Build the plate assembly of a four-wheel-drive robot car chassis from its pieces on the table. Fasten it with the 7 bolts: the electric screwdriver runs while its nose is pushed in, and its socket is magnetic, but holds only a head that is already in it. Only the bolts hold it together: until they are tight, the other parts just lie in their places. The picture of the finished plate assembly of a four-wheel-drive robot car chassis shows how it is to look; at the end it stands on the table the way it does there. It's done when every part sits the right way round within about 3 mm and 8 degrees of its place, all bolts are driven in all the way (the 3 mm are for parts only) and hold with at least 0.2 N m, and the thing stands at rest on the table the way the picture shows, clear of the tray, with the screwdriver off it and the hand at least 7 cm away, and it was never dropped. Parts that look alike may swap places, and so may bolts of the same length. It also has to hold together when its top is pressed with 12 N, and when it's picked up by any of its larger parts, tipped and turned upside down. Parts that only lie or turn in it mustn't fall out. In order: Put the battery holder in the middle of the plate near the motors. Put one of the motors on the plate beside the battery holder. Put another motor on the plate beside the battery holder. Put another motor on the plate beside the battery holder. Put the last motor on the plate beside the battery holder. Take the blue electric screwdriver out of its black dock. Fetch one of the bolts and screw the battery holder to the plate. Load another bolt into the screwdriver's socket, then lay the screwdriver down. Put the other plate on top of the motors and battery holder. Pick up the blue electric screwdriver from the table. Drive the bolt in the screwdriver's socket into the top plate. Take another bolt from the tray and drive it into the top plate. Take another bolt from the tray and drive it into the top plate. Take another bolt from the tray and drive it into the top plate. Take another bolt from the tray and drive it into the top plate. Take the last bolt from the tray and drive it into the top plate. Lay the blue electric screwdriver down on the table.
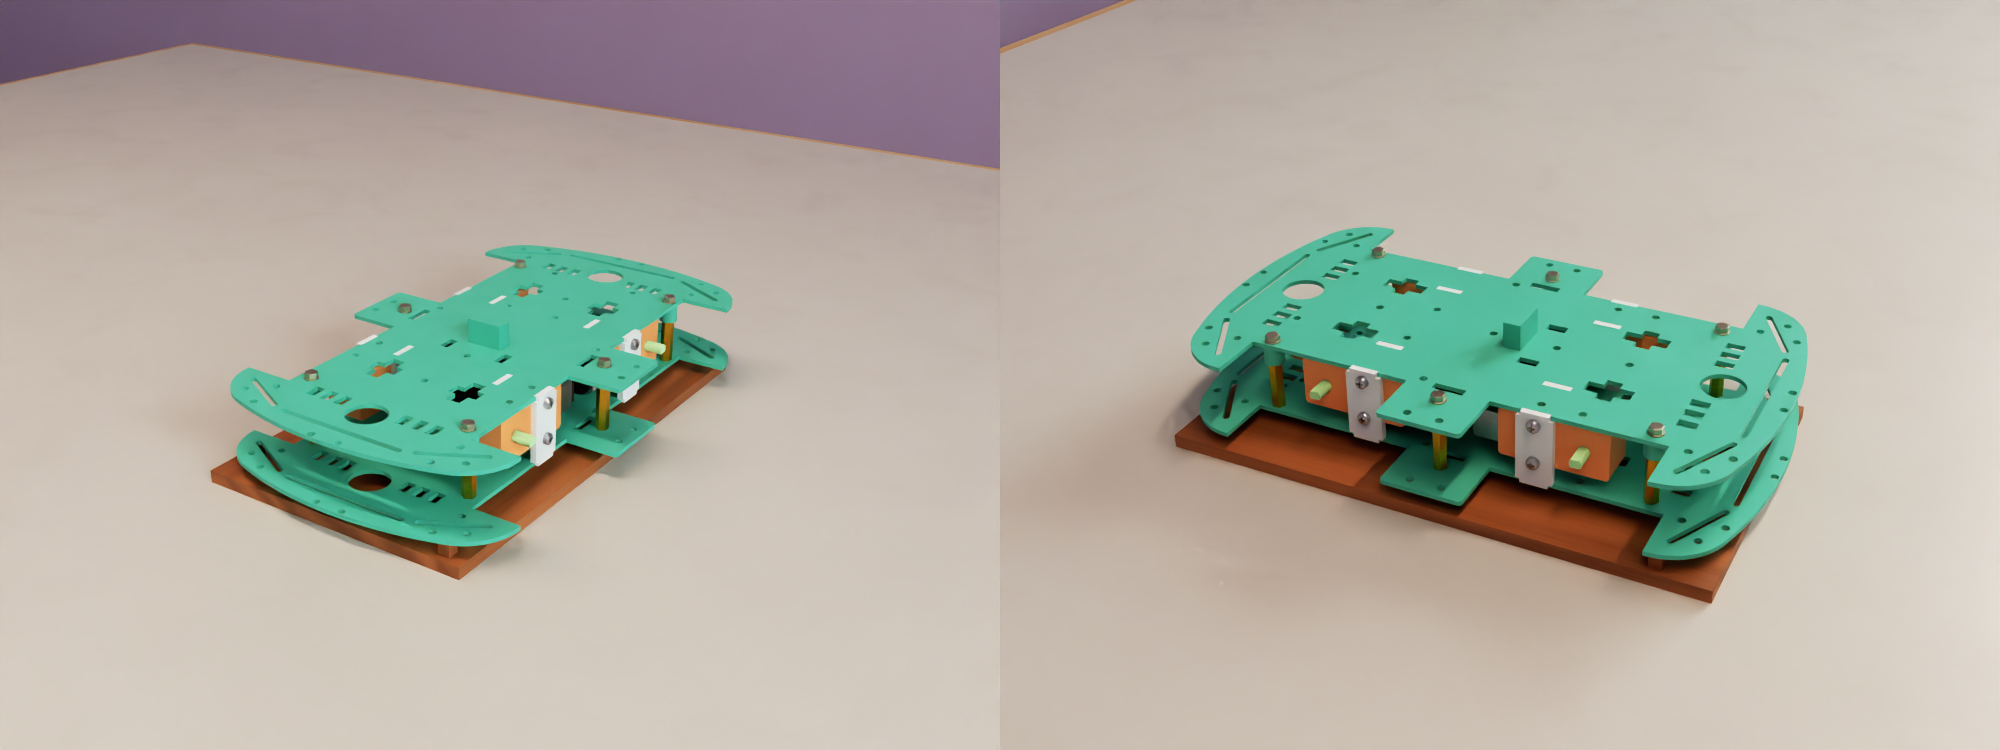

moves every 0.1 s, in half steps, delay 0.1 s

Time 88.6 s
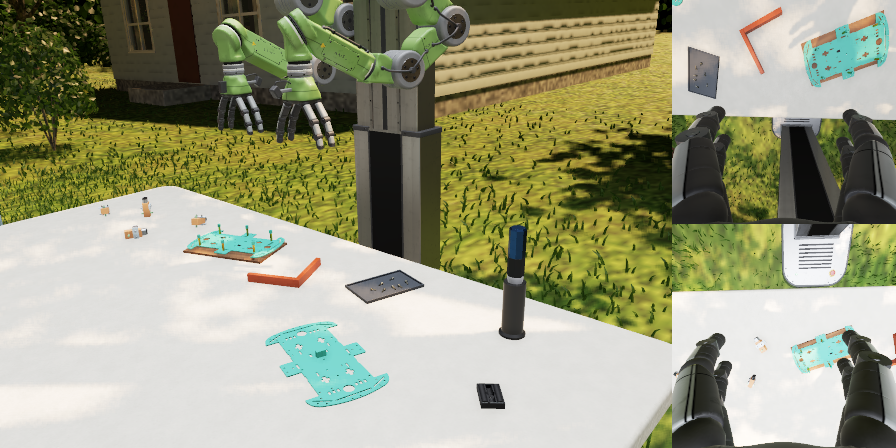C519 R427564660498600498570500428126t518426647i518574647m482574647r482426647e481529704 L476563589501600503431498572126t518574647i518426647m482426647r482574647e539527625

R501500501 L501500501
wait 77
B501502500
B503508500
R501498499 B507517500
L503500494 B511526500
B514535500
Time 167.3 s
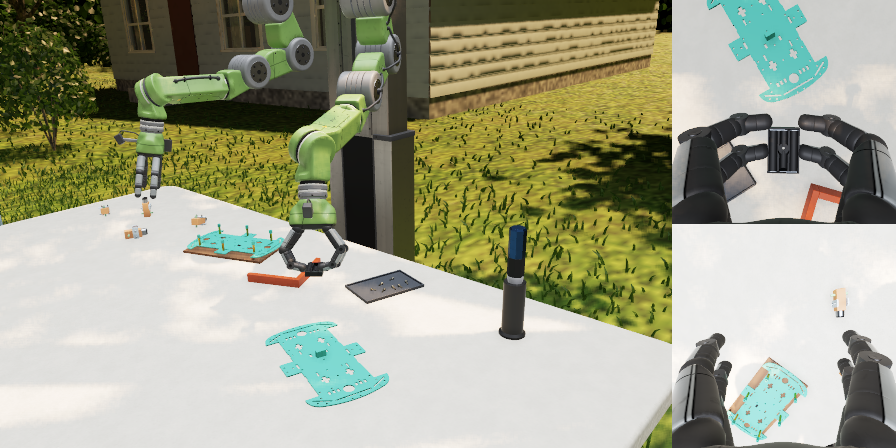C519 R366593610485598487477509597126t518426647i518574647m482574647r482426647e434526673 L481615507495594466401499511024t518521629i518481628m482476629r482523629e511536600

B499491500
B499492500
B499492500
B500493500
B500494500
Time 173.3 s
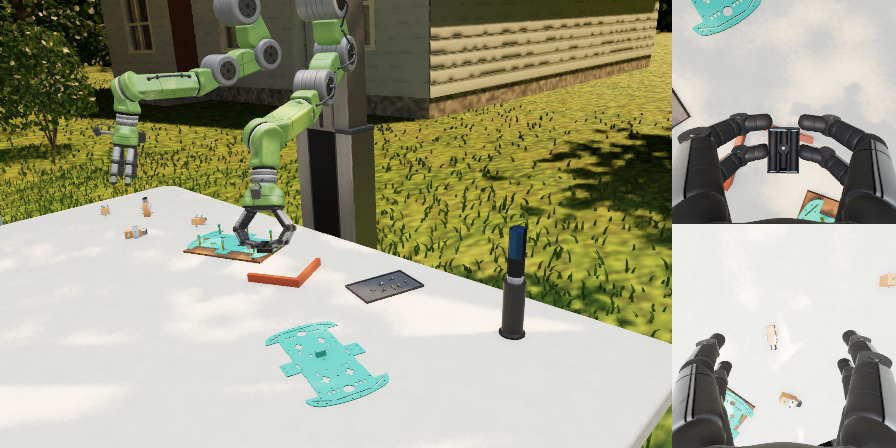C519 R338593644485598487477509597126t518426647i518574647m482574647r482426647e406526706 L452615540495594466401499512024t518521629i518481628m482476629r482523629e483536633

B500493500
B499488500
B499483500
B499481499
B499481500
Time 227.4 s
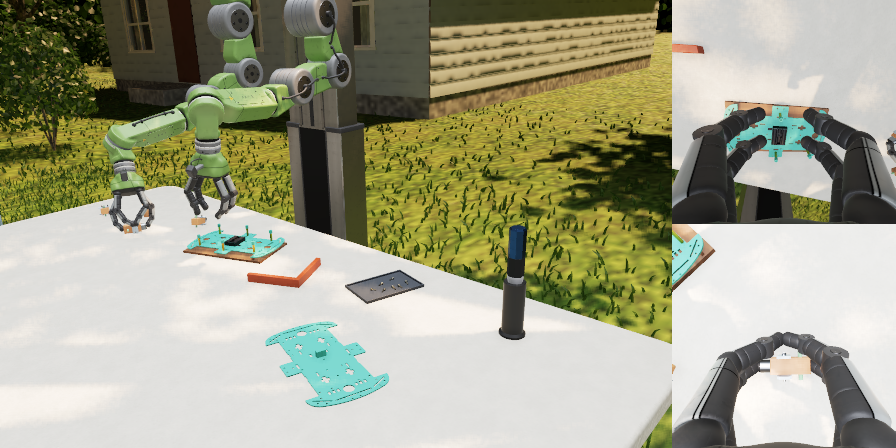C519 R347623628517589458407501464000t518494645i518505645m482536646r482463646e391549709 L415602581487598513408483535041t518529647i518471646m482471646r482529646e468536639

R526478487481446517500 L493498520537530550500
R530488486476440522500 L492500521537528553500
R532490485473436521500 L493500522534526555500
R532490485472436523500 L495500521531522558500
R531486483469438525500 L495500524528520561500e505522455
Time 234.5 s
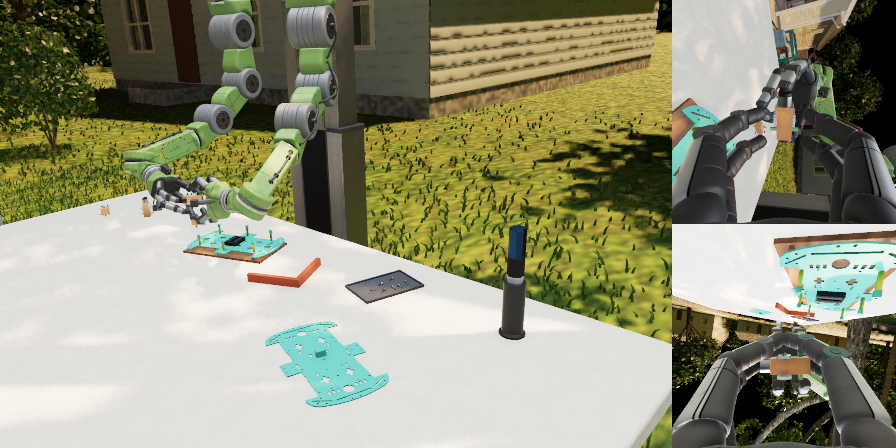C519 R394607606568531434564519575000t518494645i518505645m482536646r482463646e396564707 L401600603432514572504403523042t518529647i518471646m482471646r482529646e470556624

L489500515500498500500
L491500514
L494500511
hold
hold
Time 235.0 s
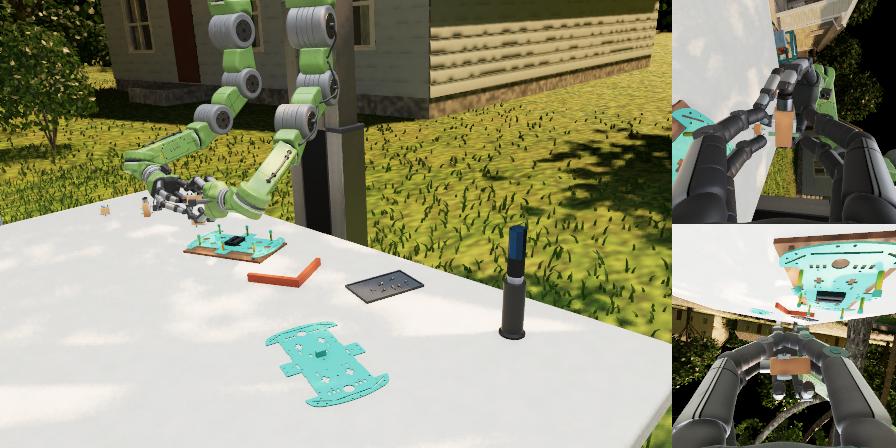C519 R393607606568531434564519575000t518494645i518505645m482536646r482463646e396564707 L399600605431514571504403523042t518529647i518471646m482471646r482529646e470557626

hold
Lt500495500i500504500m500504500r500495500
hold
Lt500495500i500504500m500504500
Lt500495500i500504500m500504500r500496500
Lt500495500i500504500m500504500r500496500
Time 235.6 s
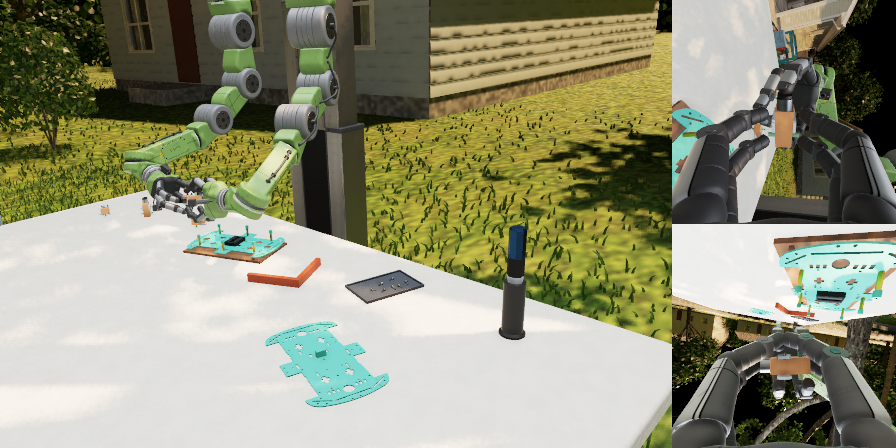C519 R393607606568531434564519575000t518494645i518505645m482536646r482463646e396564707 L399601605431514571504403523032t518523647i518475646m482475646r482524646e470557627

Lt500495500i500504500m500504500r500496500
Lt500495500i500504500m500504500r500496500
Lt500499500i500504500m500504500r500496500
Li500504500m500504500r500496500
Li500499500m500504500r500495500
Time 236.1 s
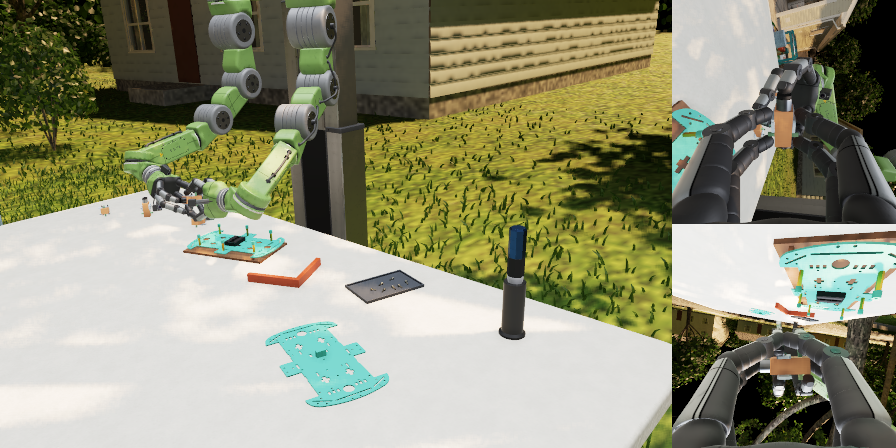C519 R393607606568531434564519575000t518494645i518505645m482536646r482463646e396564707 L399600605431514571504403523023t518519647i518480647m482481646r482519646e470557627

Lm500504500r500495500
Lm500504500r500495500
Lt500498499i500502499m500501499r500498499
Lt500494498i500509498m500507497r500493497
Lt500490496i500514495m500514494r500487494
Lt500488495i500516494m500517493r500484493
Lm500516494
Lt500489496i500515495
hold
Rt500511494i500483490m500477495r500523495
Rt500496500i500499498m500487498r500514498
Rt500473502i500526502m500501500r500499500
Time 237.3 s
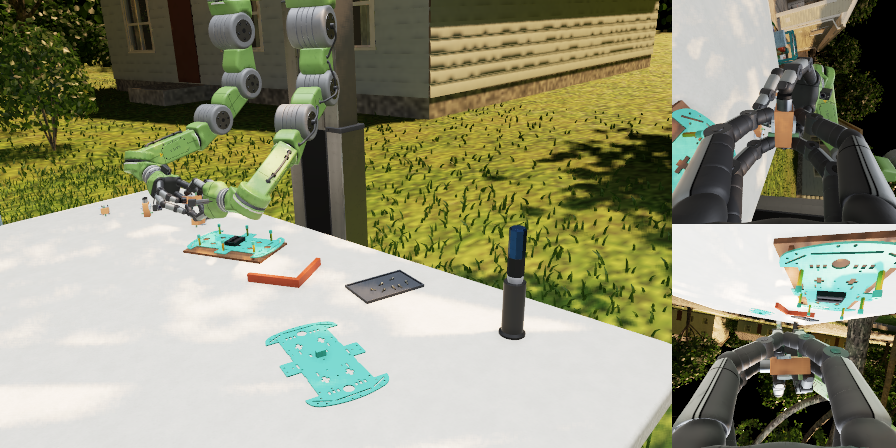C519 R394607606568531434564519575000t518494645i518505645m482536646r482463646e396564707 L399601605431514571504403523020t518517646i518482646m482485646r482514646e470557627

Rt500467502i500539502m500509500r500492500
Rt500468500i500536501m500510500r500491500
Rt500483499i500521499m500509500r500492500
Rm500504500r500497500
Rm500501500
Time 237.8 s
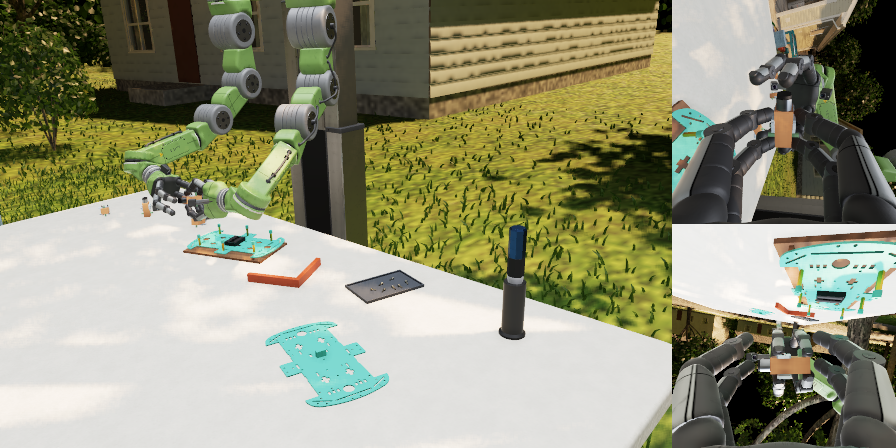C519 R393607606568531434564519575071t518456647i518543647m482546647r482454647e396564707 L399601605431514571504403523020t518517646i518482646m482485646r482514646e470557627

hold
hold
hold
hold
hold
hold
hold
hold
hold
hold
hold
Li500516494
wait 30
R500498503
R492496510
R484490518
R472484531
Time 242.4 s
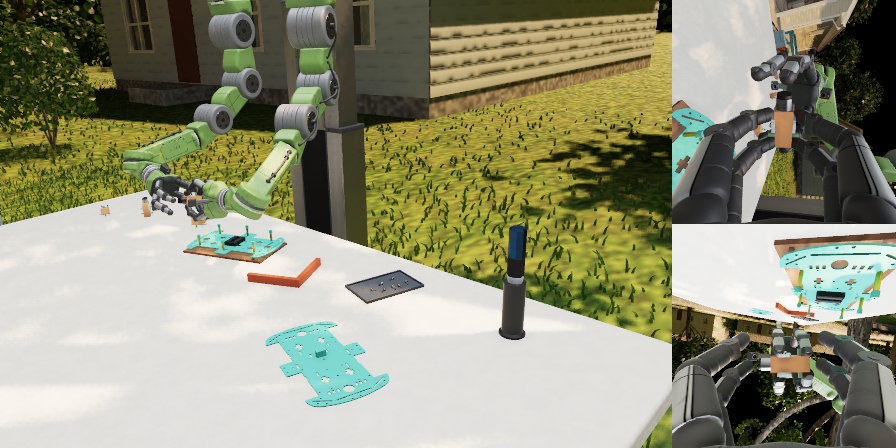C519 R392606607568531434564519575075t518454646i518546646m482547647r482454647e396564707 L399601605431514571504403523020t518517646i518482646m482485646r482514646e470557627

R461480541
R463480539
R473486530
R486494518 Lr500485494
Lt500490497
